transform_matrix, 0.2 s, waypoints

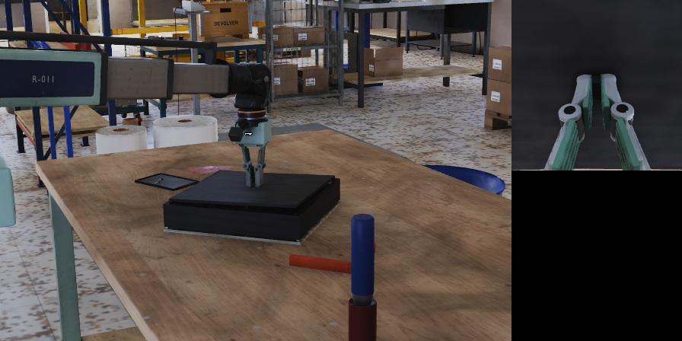R 726 325 87, 0 -5 -100, -72 69 -3, 7. Base. Camera 16 -1396 583, 37 90 -25, 92 -39 -2
matrix: -0.689 -0.724 -0.001 0.726 -0.724 0.689 -0.046 0.325 0.034 -0.031 -0.999 0.087; gripper: 0.007
base: 0.000 0.000 0.000

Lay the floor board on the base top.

matrix: -0.685 -0.729 0.007 0.726 -0.729 0.684 -0.029 0.326 0.017 -0.025 -1.000 0.085; gripper: 0.000
